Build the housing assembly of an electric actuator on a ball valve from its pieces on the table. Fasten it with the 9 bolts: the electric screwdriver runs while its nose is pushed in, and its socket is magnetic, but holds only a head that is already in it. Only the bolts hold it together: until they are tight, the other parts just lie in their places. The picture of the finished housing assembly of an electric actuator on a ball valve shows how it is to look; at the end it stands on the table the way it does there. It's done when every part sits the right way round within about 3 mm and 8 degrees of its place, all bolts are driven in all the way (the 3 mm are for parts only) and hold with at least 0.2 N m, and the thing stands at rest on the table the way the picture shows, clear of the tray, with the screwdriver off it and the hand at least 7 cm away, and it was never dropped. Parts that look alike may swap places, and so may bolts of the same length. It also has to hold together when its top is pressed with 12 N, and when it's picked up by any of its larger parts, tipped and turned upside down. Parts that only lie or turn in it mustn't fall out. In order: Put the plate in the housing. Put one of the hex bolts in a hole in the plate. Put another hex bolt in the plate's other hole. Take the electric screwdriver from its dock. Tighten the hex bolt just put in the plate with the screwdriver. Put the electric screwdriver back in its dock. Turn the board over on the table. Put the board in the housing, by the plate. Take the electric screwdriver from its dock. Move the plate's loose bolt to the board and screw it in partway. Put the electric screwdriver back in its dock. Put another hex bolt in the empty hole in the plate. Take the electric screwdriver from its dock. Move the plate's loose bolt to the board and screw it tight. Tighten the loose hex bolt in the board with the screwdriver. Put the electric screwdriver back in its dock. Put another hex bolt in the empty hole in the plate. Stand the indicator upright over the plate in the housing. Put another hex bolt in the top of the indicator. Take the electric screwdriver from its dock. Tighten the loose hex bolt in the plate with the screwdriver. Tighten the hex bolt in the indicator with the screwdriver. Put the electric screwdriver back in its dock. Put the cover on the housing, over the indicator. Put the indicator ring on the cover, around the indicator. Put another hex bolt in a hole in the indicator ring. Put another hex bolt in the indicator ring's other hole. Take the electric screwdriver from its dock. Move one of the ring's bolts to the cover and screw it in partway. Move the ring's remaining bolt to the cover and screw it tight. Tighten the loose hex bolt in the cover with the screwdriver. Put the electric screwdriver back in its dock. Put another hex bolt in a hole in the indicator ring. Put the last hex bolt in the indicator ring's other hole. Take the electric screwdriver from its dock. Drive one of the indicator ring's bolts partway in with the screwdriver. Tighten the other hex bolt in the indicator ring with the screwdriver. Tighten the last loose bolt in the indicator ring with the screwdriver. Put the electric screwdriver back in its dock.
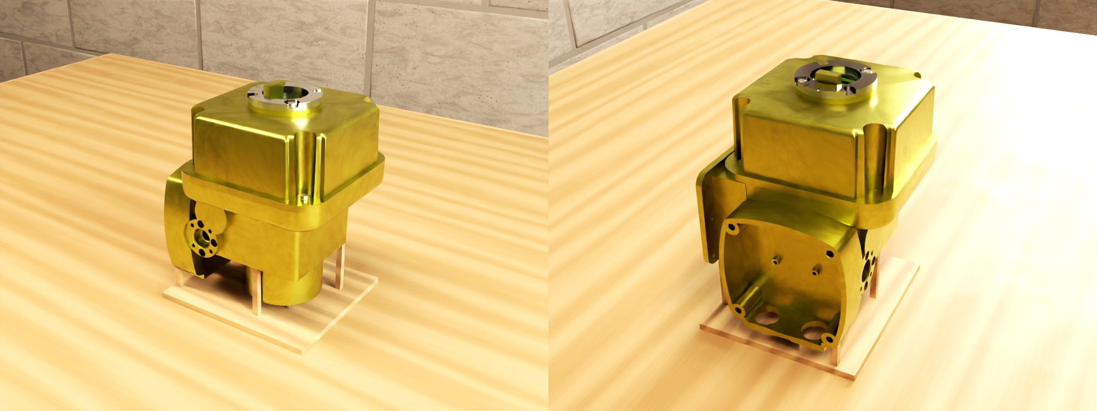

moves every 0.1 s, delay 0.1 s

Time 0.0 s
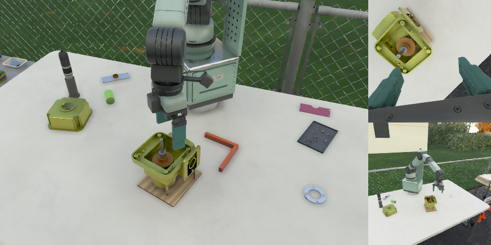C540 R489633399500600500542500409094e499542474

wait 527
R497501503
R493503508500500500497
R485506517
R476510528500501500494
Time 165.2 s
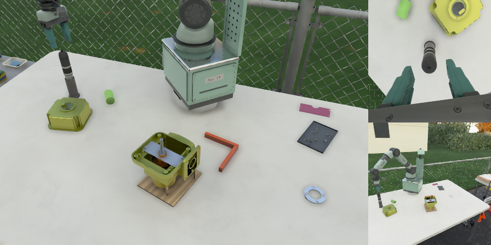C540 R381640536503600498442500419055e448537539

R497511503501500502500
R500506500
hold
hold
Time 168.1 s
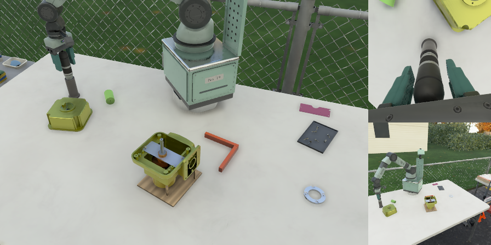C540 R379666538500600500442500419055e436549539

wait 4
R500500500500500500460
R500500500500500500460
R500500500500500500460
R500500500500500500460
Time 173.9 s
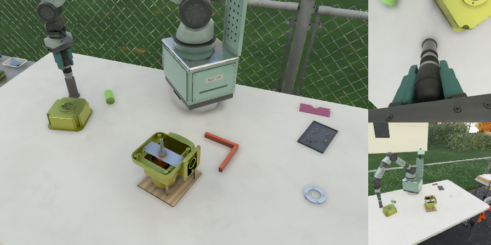C540 R379665538500600500442500419035e437548538

R501457500
R500452500
R504458495e520481501
R512466486500502500500
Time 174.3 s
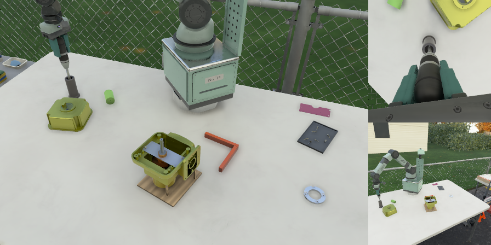C540 R379649537500600500442500419035e444540539

R522478475500504500500
R529487463500505500500
R534492456500505499500
R535494456500506499500
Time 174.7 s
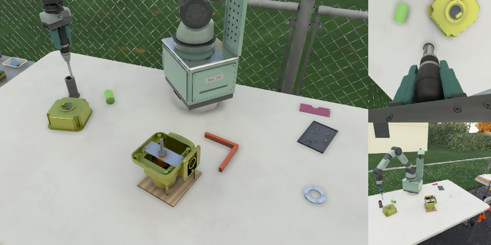C540 R387638528499600500438499421035e454533535

R535494457500506500500
R535494457500506500500
R535494456500506500500
R535495457500506500500
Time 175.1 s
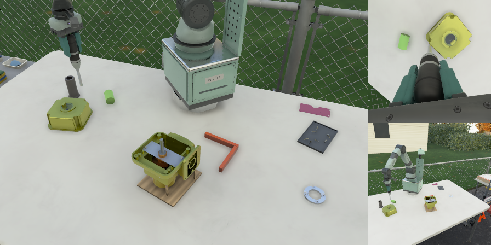C540 R402636509499600500432500427035e464527527

R536495455500505500500
R535496456500505499500
R535494455499506499500
R535493455499506500500
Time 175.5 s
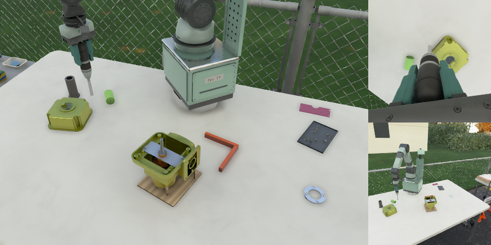C540 R416635491499600501426500433035e472524520

R534493456500506500500
R534493456500506500500
R534493457500506500500
R533492458500506500500
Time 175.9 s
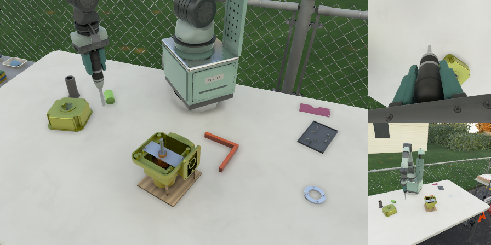C540 R431632472500600500420500440035e479523514

R534493456500506500500
R535494456499505500500
R535495457499505500500
R536495457500506499500e506506482
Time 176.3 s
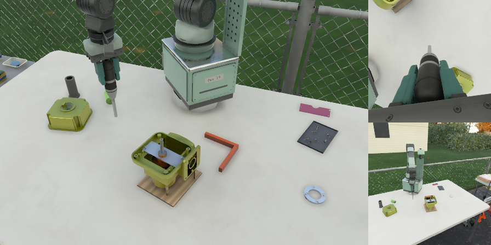C540 R445630454499600500415500447035e483524508

R536495458500506499500
R534495460500506500500
R531495463499505500500
R526496469500504500500
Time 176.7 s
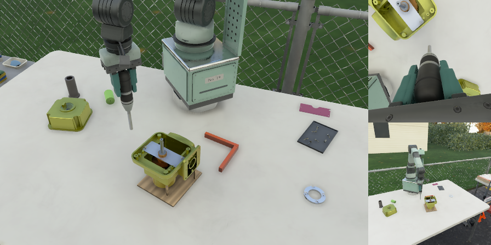C540 R459628436500600500411500454035e486526500

R518497478500503500500
R513497486
R506498493499501500500
hold
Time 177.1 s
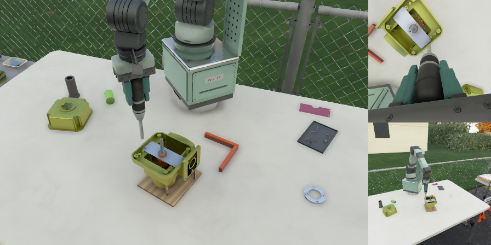C540 R468627426500600501409500458035e489529494

hold
R500499500
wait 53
R500501499
R500504499
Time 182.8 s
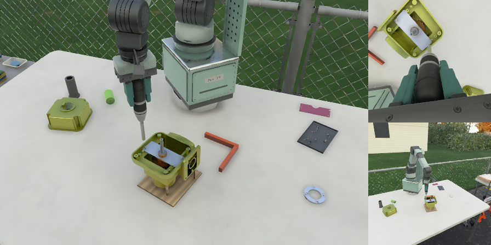C540 R468627425500600500409500458035e489529494

R501508498
R502511497
R502511498
R501507499
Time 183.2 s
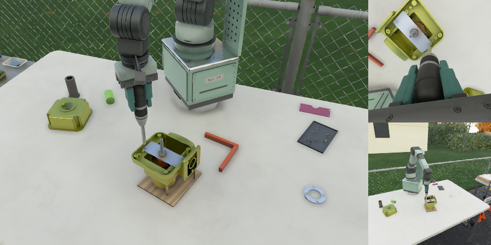C540 R469631424500600500409500458035e489530492

R500504499
hold
R500500500
R500499500
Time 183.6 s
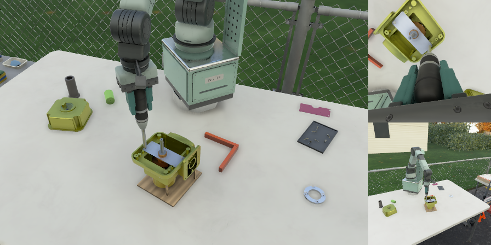C540 R469633424500600500409500458035e488531491

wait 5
R500500500
hold
R500500500
R500500500
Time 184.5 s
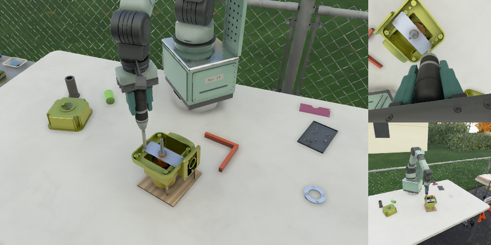C540 R469633424500600500409500458035e488531491

hold
R500500500
hold
R500500500500496500500
R500500500500490500500
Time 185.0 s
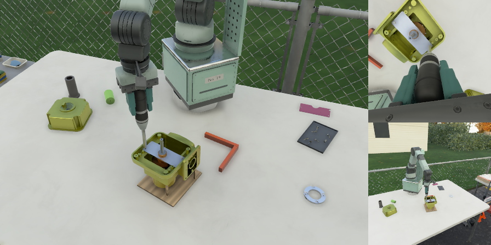C540 R469634424500600500409500458035e488531490

R500500500500485500500
R499500500500484500500
R499500500500484500500
R499500499500484500500
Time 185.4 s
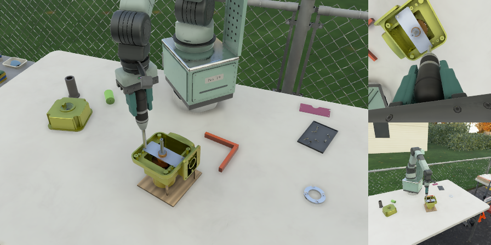C540 R469634424500600500418500443035e487531491

R500500499500484500500
R501500499499485500500
R501500499499485501500
R501500500500484500500
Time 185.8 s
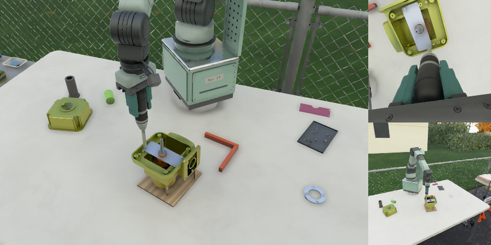C540 R469634424500600500433500425035e486532491

R501500500500484500500
R501500501500484500500
R500500501500484500500
R499500501500485499500
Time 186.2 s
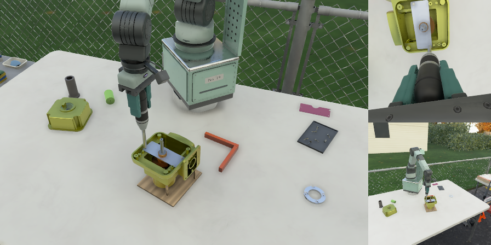C540 R469634424499600500452500412035e485532491

R499499500500484499500
R499500500499484500500
R499500499499485500500
R500500499500485500500
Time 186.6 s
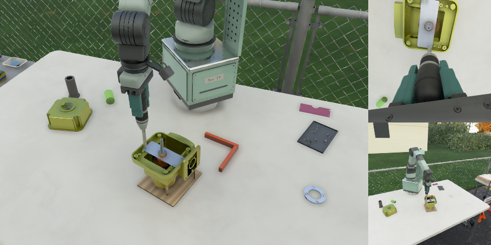C540 R469634424500600500474500404035e483532492

R500500499500484500500
R500499500500484500500
R500499500499488500500
hold
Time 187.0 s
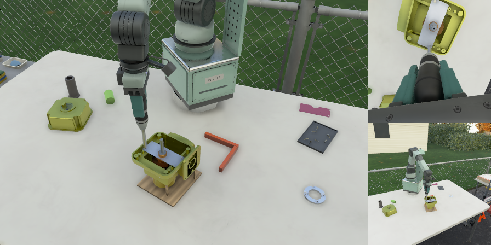C540 R469634424500600500496500400035e481532492

hold
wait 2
Re516498494
R500500500500497500500
R500500501500492500500
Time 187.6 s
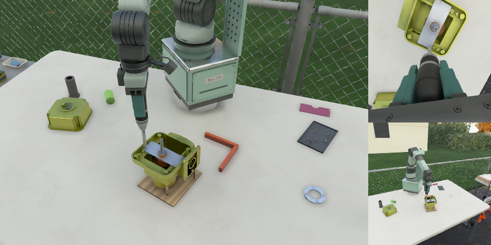C540 R469634424500600500501500400035e481532493

R500500501500489500500
R499499501500487500500
R499499500500487500500
R499500499500487500500
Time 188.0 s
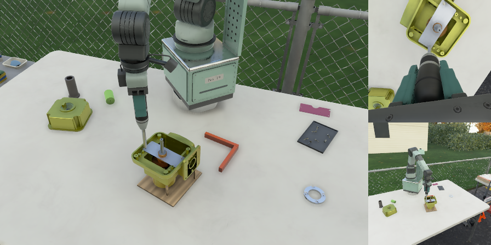C540 R469634424500600500515500401035e480532493

R499500498500487500500
R499500498500487500500
R500499498499486501500
R501500499499486501500
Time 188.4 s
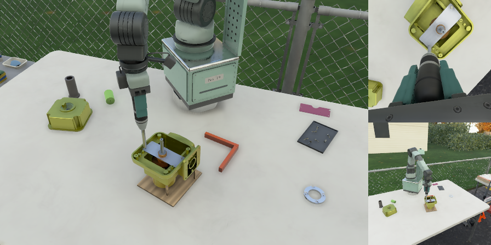C540 R468634424501600500534500406035e478533493

R501500499500487500500
R502500500500487500500
R502500500500487500500
R501500501500487500500
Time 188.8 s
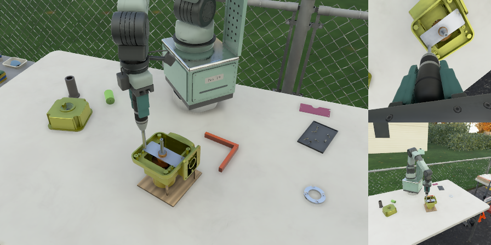C540 R469633424500600500551500414035e477533493

R501500501500487499500
R501500502500487500500
R500500502500487500500
R499500501500487499500
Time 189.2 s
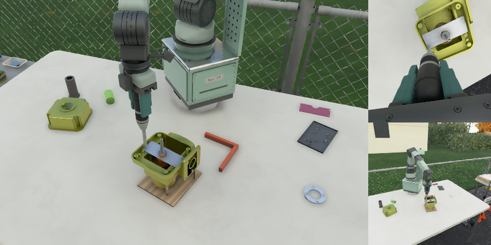C540 R469634424500600500567500426035e476533494

R498499500500487499500
R498499499500487500500
R499499499500487500500
R500500499499487501500
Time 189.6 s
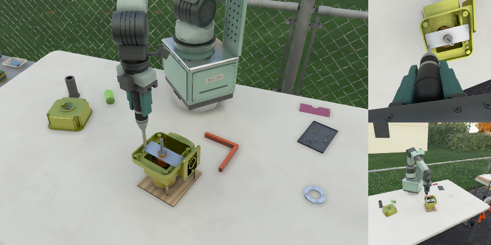C540 R469634424501600500580500440035e474534494

R501500499499487501500
R500500499499487500500
R500500499499490500500
R500500499499495500500
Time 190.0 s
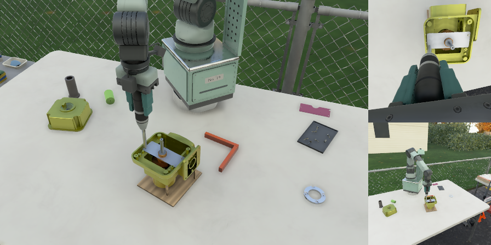C540 R469634424500600500590500456035e473534494

hold
hold
hold
Re517495496
hold
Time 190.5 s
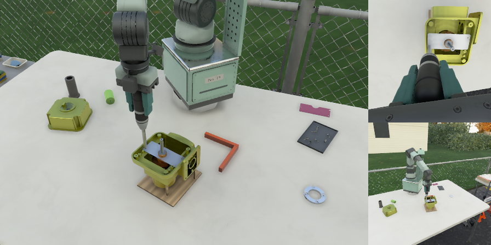C540 R469634424500600500592500460035e473534494

hold
hold
hold
hold
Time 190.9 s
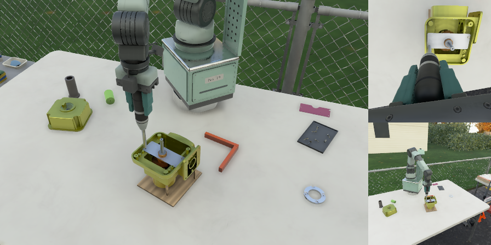C540 R469634424500600500592500460035e477533494

R500500500500500500500
hold
hold
hold
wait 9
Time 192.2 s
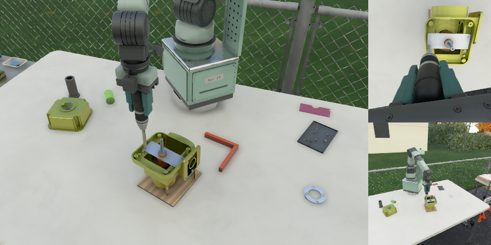C540 R469634424500600500592500460035e477533493

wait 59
R500501500
hold
hold
hold
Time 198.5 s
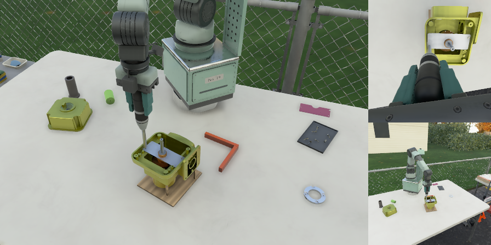C540 R469634424500600500592500460035e477533493

hold
hold
R500500499
hold
hold
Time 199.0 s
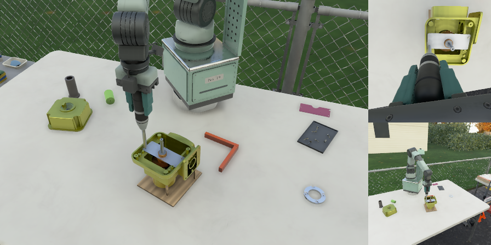C540 R469634424500600500592500460035e477533493

hold
R500501500
hold
hold
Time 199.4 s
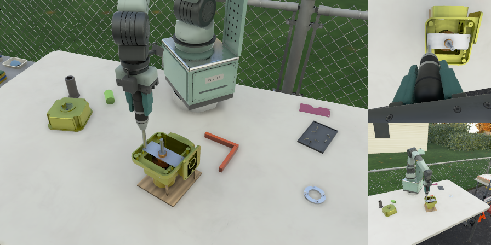C540 R469634424500600500592500460035e477533493

hold
hold
Re507498498
hold
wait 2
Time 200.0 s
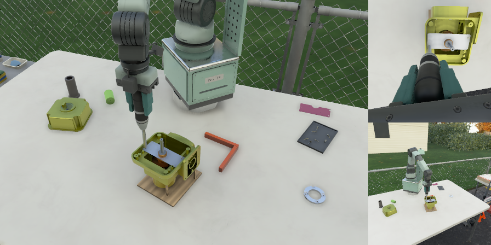C540 R469634424500600501592500460035e479533493

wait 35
R500500500
R500499500
R500498500
R500496499
hold
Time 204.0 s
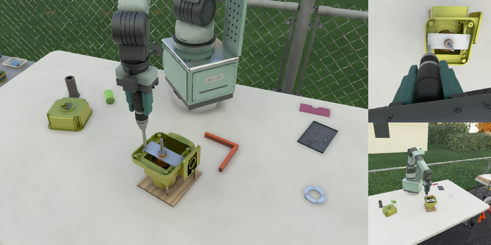C540 R469634424500600500592500460035e479533493

R499497500
hold
hold
hold
